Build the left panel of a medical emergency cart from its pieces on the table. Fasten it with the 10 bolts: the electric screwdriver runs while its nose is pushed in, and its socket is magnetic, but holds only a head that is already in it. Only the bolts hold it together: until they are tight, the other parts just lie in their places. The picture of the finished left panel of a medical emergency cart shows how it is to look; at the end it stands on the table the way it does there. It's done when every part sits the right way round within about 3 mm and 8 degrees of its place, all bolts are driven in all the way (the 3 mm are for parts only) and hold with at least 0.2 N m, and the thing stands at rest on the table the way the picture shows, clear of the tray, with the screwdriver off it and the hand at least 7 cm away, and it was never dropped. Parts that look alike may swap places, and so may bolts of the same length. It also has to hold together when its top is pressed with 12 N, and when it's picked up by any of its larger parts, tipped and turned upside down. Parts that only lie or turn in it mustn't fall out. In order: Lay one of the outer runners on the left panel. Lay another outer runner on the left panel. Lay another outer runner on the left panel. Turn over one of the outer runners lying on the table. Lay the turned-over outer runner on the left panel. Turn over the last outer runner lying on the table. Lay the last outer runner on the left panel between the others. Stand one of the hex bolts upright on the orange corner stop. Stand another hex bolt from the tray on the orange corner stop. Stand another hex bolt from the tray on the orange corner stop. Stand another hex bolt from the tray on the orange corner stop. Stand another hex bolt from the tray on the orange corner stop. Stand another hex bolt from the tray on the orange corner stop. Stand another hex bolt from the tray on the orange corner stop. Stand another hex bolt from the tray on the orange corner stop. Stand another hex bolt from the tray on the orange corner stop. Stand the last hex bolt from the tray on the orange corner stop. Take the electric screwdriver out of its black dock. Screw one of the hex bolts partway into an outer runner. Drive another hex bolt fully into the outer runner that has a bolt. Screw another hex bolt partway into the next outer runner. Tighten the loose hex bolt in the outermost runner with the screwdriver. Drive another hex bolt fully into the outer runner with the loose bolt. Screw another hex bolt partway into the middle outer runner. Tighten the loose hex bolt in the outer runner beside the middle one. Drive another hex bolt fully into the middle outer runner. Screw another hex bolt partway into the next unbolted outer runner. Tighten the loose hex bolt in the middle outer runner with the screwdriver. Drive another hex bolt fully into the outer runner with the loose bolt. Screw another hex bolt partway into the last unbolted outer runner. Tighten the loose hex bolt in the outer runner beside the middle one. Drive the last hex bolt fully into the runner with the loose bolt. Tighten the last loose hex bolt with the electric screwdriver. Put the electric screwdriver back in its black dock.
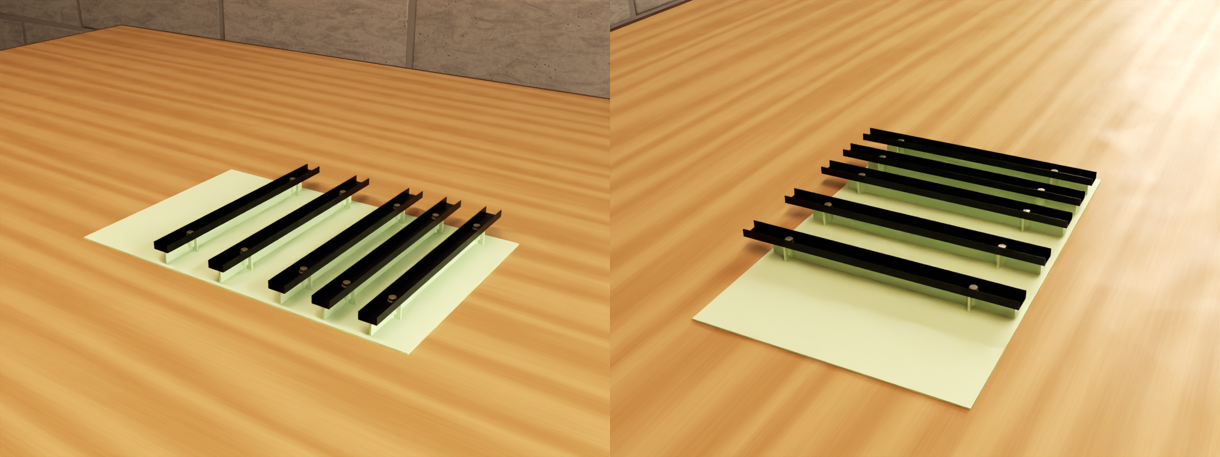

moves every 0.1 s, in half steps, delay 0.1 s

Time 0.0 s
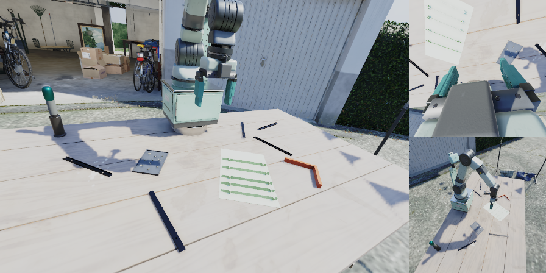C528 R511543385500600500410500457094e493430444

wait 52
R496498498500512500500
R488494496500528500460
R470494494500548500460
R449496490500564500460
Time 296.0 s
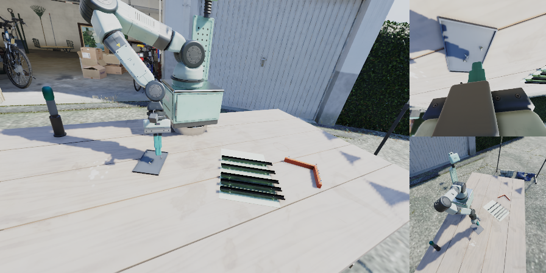C528 R466599394511594467596500530000e409485433

R482450482523510503540e608382471
R479460483522512504540
R479470483520512505540e609430470
R480482481516510504540
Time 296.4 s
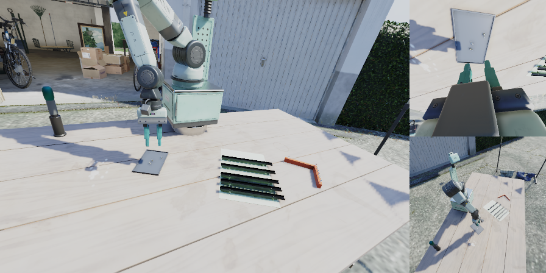C528 R462588390505598482598499522038e433458426

R480490481513510504540
R483494489515510505531e487510500
R487500496516510504500
R489504495514508503500
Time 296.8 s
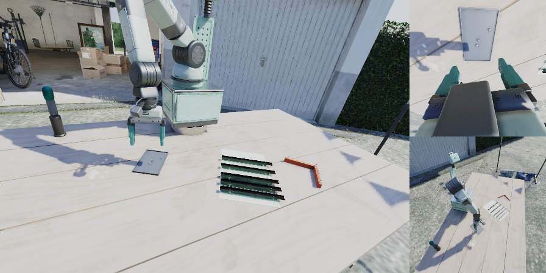C528 R457586387501600494599500513090e438456424

R495506497511506501500
R498506499506504501500
R500506500504502502500
hold
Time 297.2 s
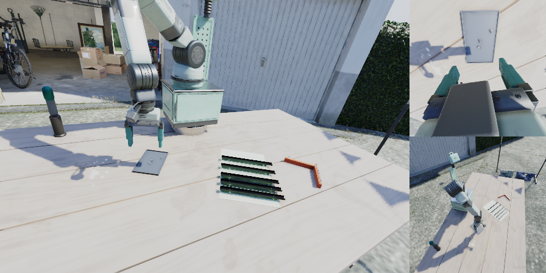C528 R457587386500600500600500510090e436458423

hold
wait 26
R500500500500506500460
R499496502500520500460
R499494502500538500460
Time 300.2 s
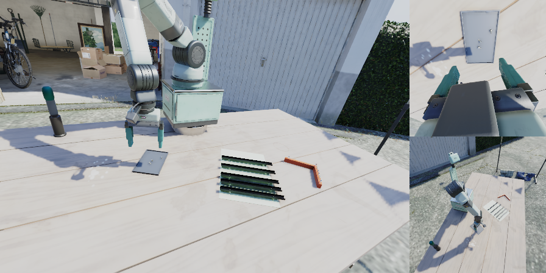C528 R457587386500600500600500508090e436459422

R498496504502558501460
R498498508504572502460
R499498511503576504467
R501498512501578503500
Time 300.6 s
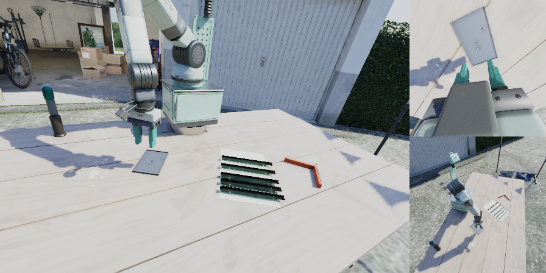C528 R456586387500600502594501467036e440456422

R504500513501580503500
R506500514503580504500
R508502515503580504500
R509502518503580504500
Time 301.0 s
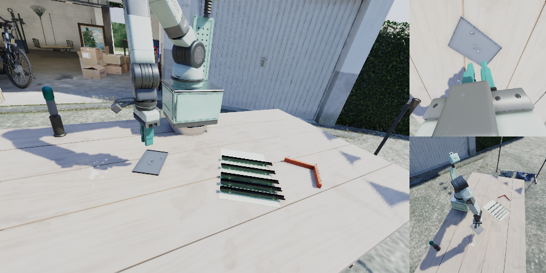C528 R457586390499600503559503419017e448453420

R511502519502578505500
R513504520502580505500
R515506519502578505500
R516506521502580505500
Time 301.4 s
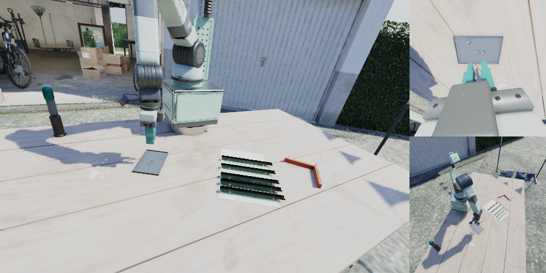C528 R460587394499600506494506400017e459451416

R517508520502578505500
R518510518502578505500
R516512517501578507500
R516512513501578507500
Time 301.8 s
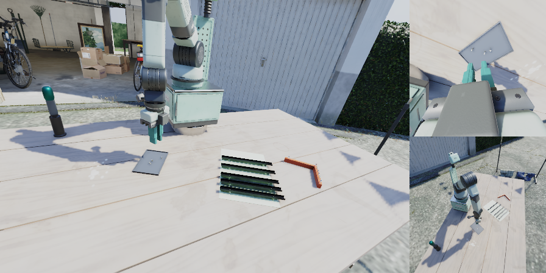C528 R463589398499600508444506418017e465451414

R515516510501574507500
R513518509501566507500
R513518506502554505500
R509518504501540503500
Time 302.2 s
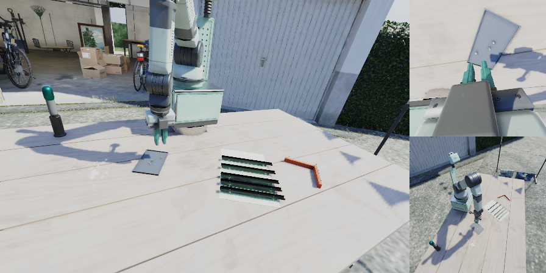C528 R467593401498600510406501465017e473454409

R503518504501524503500
R501516503501514503500
R502514501
R503510499
